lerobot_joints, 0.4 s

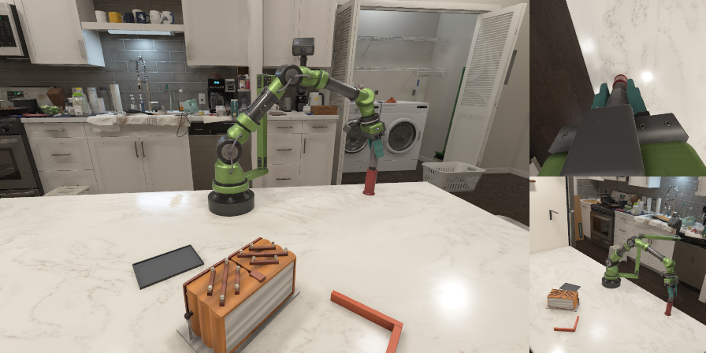R joints -49 36 6 73 -26 60 -1, 365 450 174, 26 23 -94, 67 -74 1, 33. Camera 634 -599 417, -59 74 -33, 78 62 0
{"j1.pos": -48.8, "j2.pos": 35.7, "j3.pos": 5.7, "j4.pos": 73.2, "j5.pos": -25.8, "j6.pos": 60.4, "j7.pos": -0.6, "grip.pos": 35}

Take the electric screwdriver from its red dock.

{"j1.pos": -49.1, "j2.pos": 33.8, "j3.pos": 5.6, "j4.pos": 67.4, "j5.pos": -27.8, "j6.pos": 69.6, "j7.pos": -4.8, "grip.pos": 24}
